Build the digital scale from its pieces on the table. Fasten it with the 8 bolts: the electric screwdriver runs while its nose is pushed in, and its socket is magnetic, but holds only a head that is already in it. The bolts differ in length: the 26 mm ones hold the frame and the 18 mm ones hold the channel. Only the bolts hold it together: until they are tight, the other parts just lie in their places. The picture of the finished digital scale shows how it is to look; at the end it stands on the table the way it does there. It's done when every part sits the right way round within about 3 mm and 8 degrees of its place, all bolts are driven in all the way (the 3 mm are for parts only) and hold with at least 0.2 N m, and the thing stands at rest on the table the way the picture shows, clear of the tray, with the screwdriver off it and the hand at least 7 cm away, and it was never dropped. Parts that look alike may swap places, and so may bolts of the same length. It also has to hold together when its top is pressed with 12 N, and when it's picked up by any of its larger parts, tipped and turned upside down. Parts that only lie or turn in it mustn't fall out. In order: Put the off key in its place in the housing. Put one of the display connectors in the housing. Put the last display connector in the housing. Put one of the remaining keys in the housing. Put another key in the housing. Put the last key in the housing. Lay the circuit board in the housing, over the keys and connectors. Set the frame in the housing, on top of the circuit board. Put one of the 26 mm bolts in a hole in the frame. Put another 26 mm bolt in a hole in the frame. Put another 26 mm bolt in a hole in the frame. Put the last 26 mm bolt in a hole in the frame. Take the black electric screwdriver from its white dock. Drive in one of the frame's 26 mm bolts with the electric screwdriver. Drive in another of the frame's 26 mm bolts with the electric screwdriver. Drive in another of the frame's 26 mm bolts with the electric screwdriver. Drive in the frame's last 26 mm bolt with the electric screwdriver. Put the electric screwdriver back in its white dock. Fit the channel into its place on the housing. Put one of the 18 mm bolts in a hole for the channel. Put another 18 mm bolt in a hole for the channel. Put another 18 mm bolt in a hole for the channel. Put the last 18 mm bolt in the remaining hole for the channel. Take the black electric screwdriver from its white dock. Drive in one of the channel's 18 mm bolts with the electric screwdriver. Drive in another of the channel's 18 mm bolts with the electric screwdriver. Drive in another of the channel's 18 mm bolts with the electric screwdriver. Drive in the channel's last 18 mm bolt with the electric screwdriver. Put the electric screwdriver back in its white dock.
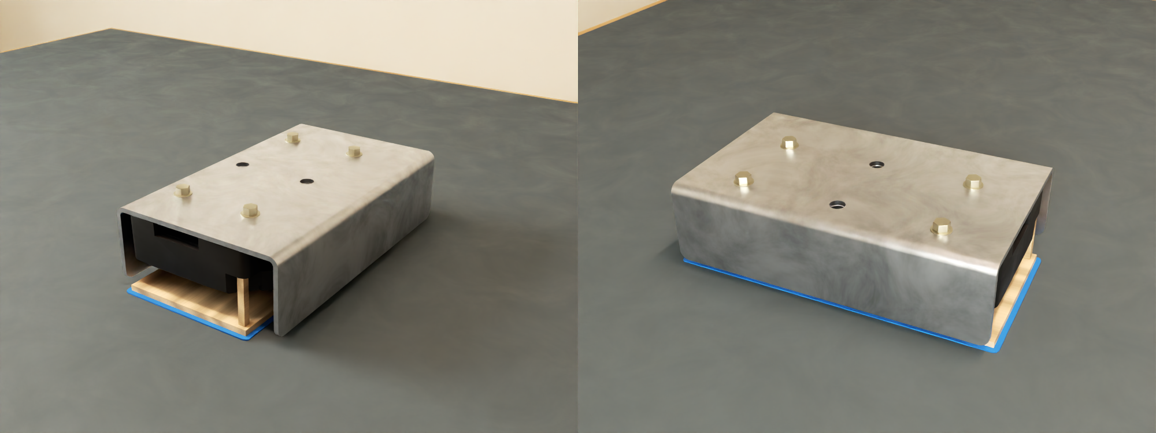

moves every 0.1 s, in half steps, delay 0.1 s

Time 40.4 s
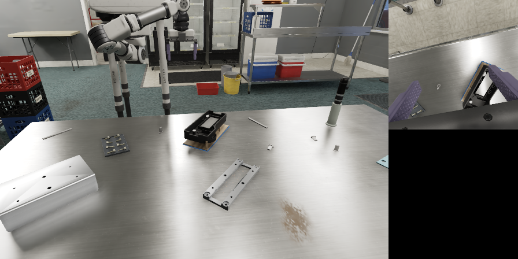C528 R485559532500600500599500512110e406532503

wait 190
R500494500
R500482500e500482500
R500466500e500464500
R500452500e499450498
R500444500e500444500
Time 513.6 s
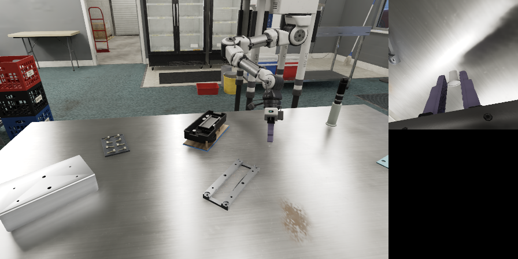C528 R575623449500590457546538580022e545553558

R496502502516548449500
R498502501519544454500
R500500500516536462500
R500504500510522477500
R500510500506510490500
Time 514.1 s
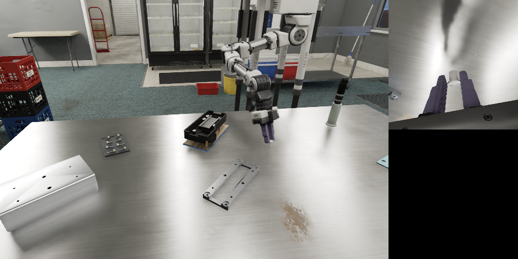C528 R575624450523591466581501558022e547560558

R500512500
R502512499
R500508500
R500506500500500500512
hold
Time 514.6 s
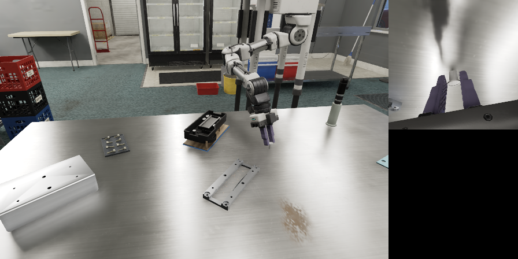C528 R575626449524591467583499556022e547561558

hold
hold
hold
hold
hold
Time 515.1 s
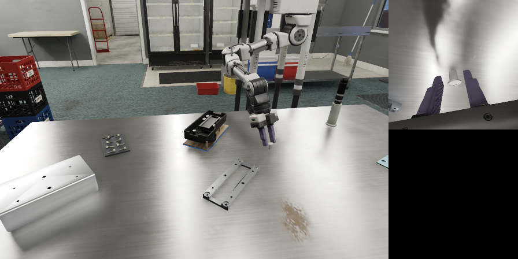C528 R575626449524591467583499556034e547561558

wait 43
R502500499509500509500e500476478
R503500496523498518500
R503500494533496525500
R505500493538496530500
R505498493538494530500
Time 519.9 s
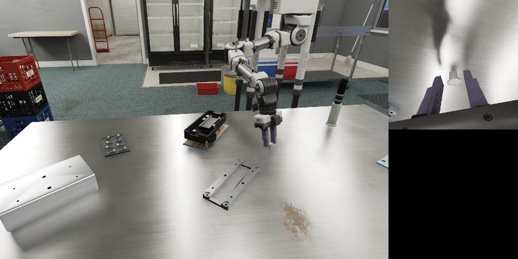C528 R576627448509599487582500558034e551552543

R504498495537494528500
R502498495533496524500e544470423
R503502496523498518486
R501502497512500510500
R500500500505500504500
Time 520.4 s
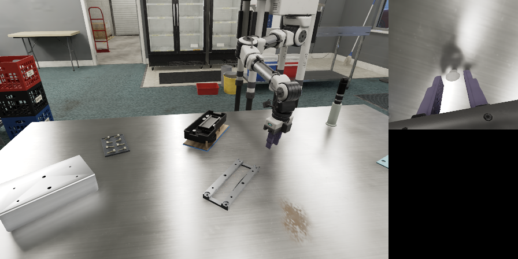C528 R576627447492599511580500560034e560546526

R500500500
hold
hold
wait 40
R498492501500504500500
R494470505498514501500
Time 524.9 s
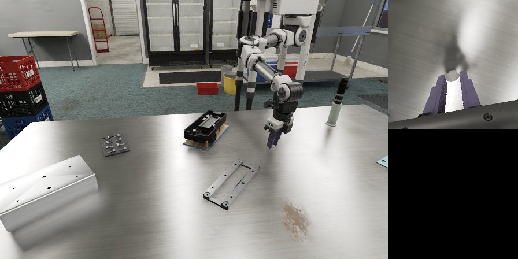C528 R576626447491599511580501560022e560546526

R488446511496532500500
R477434516493554499500e476466533
R468432521491570500500
R465438527491578500500
R462450531491580500500e469476550
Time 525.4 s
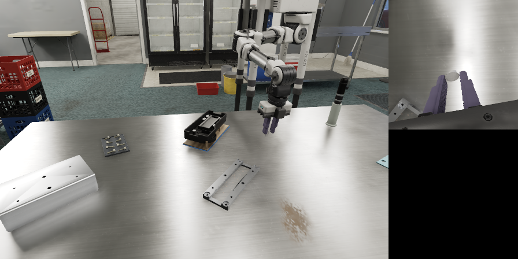C528 R570611452495600508599503515022e554539535

R458456531493578499500
R453466536495578498500
R449476540494578497500e475490556
R445484542495580496500
R443490543495580496500e480494558
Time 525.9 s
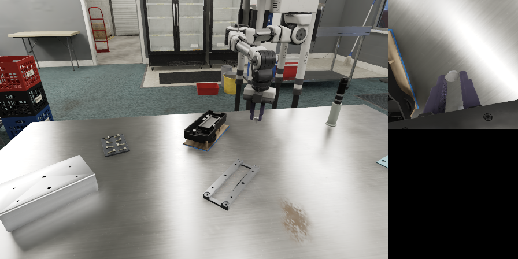C528 R558602462502600503584500446022e547535549

R441496542497578495500
R436498542499578494500
R437504544499578494500e487504554
R439502543499578494500
R442506544501578493500e490502550
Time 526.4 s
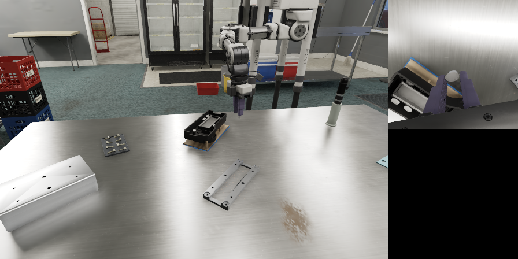C528 R542602473508600498529496404022e543536564

R442512544503578492500
R442512544503578492500e493508547
R441516542502578490500
R450526537503566492500
R465530525503546494500
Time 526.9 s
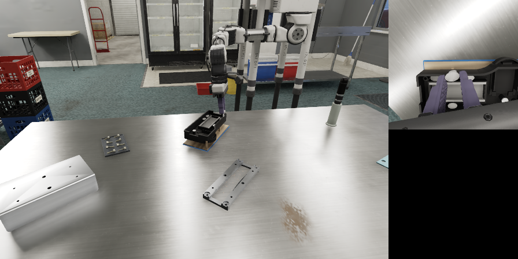C528 R527606484513599493462499407022e541539575

R482530514503526496500e500510509
R491516505
hold
hold
hold
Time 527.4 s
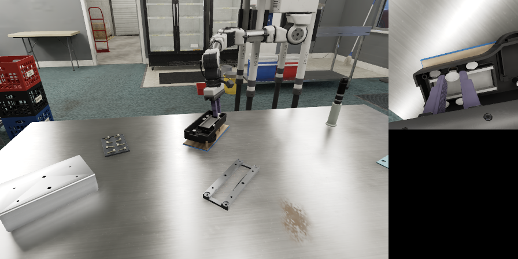C528 R525610485514599493452500412022e541541576

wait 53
R501502502498500501500
R501506502496500502500
R501508502
R500508500
R499508498
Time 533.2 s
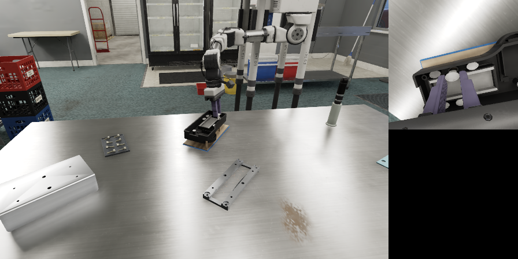C528 R525611486513599491452499412022e541541577

R499510498
R500510500
R500510500
hold
R502504499
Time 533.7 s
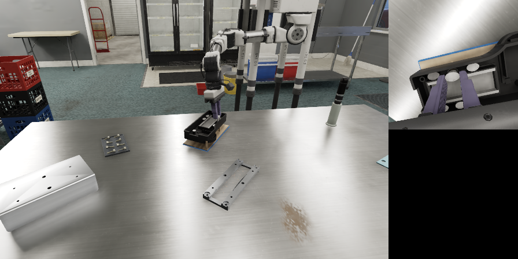C528 R525613485513599491452499412022e541543577

R500504500
hold
R500502500
hold
R500502500
R500504500
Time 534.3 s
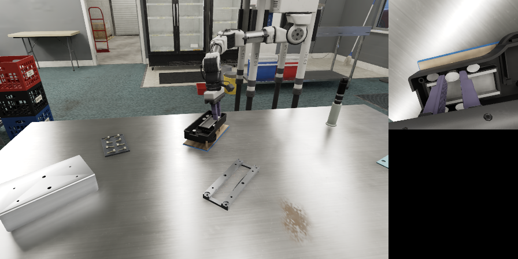C528 R525614485513599491452499412022e541543577

R500506500
R501506502
R501508502
R500510500
R500510500
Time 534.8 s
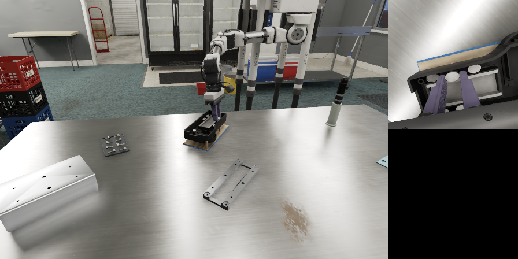C528 R525616485513599491452499412022e542544577

R500508500
hold
R500502500
hold
hold
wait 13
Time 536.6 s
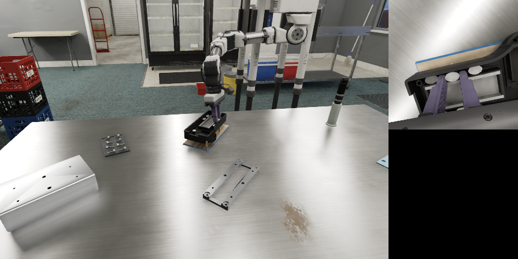C528 R525617485513599491452499412022e542545576

hold
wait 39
R500500500500500500506
hold
hold
hold
